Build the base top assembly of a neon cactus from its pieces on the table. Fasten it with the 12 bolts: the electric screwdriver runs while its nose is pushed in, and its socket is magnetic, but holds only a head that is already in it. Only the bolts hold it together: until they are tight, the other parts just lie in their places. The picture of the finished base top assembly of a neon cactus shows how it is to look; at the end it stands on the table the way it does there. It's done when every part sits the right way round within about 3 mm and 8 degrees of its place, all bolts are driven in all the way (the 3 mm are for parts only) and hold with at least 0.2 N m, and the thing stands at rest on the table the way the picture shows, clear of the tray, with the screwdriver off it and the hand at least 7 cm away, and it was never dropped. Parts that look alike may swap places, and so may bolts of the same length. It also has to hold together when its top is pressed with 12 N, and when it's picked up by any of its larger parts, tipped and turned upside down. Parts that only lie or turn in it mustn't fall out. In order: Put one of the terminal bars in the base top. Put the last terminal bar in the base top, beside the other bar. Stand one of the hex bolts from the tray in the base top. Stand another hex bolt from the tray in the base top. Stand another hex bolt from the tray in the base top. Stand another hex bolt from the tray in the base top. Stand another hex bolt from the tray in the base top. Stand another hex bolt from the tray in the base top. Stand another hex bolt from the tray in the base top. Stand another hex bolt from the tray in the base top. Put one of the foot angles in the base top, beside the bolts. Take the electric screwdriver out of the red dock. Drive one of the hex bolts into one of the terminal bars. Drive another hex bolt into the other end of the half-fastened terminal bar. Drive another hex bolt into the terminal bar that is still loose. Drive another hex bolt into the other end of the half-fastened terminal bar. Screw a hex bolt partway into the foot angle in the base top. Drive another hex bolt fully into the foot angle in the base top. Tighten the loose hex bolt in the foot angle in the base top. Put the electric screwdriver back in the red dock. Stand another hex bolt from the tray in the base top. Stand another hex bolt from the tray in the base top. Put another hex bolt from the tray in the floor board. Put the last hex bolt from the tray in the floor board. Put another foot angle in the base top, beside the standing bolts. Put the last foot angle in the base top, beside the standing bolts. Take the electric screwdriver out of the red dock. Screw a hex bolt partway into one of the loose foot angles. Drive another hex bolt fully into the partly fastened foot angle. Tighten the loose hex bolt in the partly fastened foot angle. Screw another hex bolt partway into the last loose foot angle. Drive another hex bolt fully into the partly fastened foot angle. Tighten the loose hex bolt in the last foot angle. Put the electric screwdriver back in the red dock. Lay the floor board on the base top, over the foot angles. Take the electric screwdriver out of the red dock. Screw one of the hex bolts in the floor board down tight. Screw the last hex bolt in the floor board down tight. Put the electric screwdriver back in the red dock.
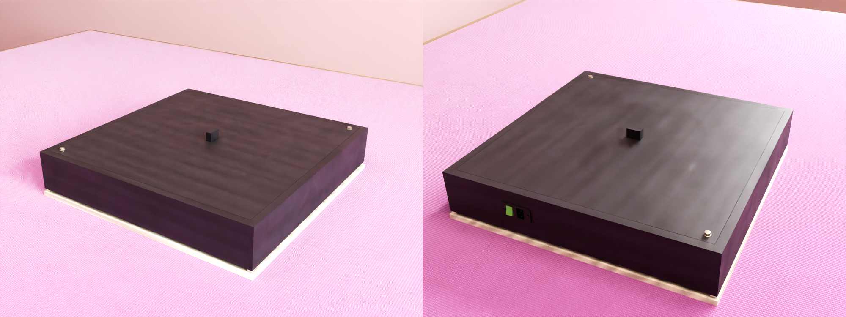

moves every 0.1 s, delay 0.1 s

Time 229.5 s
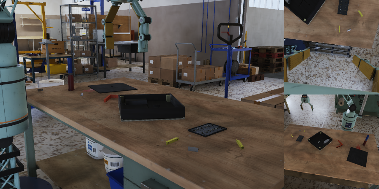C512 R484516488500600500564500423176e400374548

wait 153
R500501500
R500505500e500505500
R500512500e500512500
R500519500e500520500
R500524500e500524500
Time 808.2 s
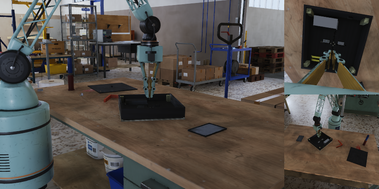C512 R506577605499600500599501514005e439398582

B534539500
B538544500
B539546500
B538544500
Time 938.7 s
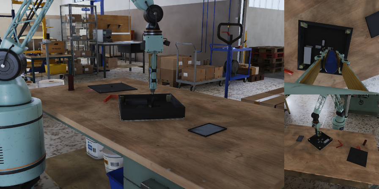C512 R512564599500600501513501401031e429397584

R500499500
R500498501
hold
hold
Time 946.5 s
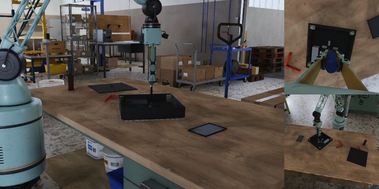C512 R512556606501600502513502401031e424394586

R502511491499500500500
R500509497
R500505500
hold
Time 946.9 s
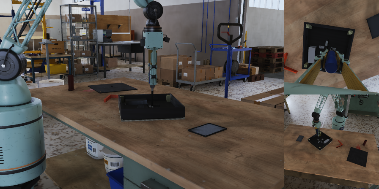C512 R512560604501600501513501401031e426396586

hold
hold
hold
hold
hold
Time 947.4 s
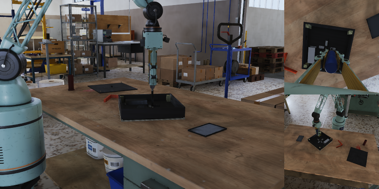C512 R512560604501600501513501401031e426396586

hold
hold
hold
hold
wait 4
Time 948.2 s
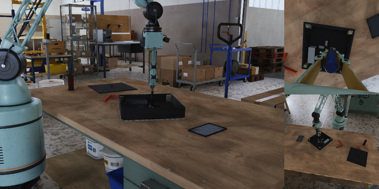C512 R512560604501600501513501401031e426396586

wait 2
R499500500
R498501500
R498502500
hold
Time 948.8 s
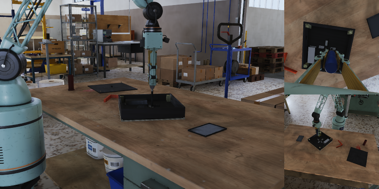C512 R512561604501600501513501401031e426396586

R500500500
hold
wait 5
R500501500
R500503500
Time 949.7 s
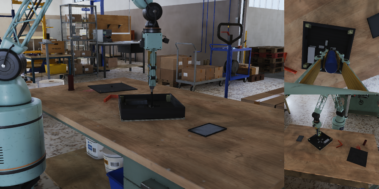C512 R512561604501600501513501401031e427396586

R501504500
R500503500
hold
hold
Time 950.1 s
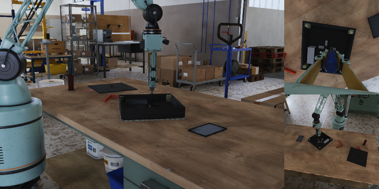C512 R512563604501600501513501401031e427396586

hold
hold
hold
hold
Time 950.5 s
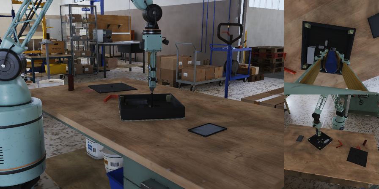C512 R512563604501600501513501401031e427396586

hold
R500501500
R500503500
R500505501
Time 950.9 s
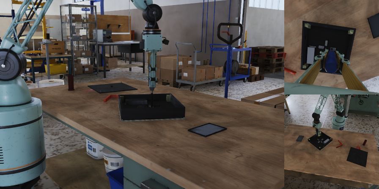C512 R512563604501600501513501401031e428396586

R499505501
hold
hold
R500503500
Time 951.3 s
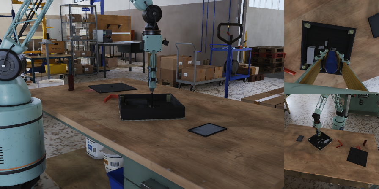C512 R511564604501600501513501401031e428397587

hold
hold
hold
hold
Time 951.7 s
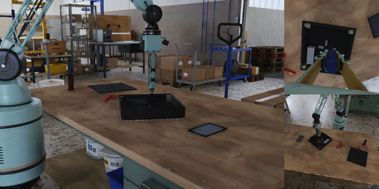C512 R512564604501600501513501401031e428397587

R499503500
hold
hold
hold
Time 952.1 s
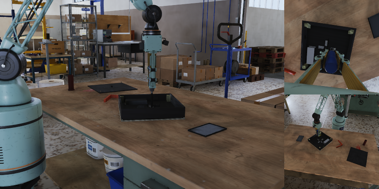C512 R511564604501600501513501401031e428397586

hold
hold
hold
hold
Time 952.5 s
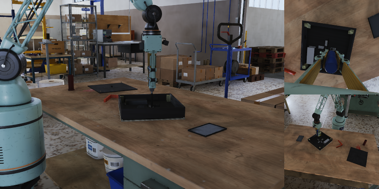C512 R511564604501600501513501401031e428397586

R499503500
hold
hold
hold
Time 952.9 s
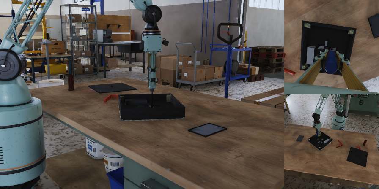C512 R511564604501600501513501401031e428397586

hold
hold
hold
R499503501
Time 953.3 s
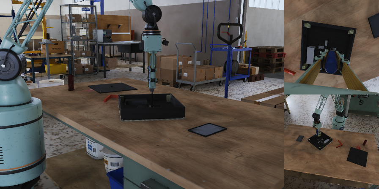C512 R511564604501600501513501401031e428397586

hold
R500503500
hold
hold
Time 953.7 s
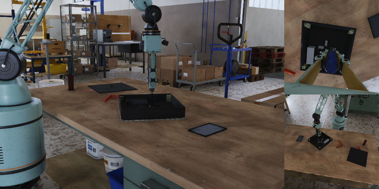C512 R511564604501600501513501401031e428397587

R499503500
hold
R499503500
hold
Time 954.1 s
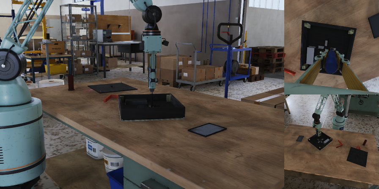C512 R511564604501600501513501401031e428397587

R500503501
hold
hold
R499503500
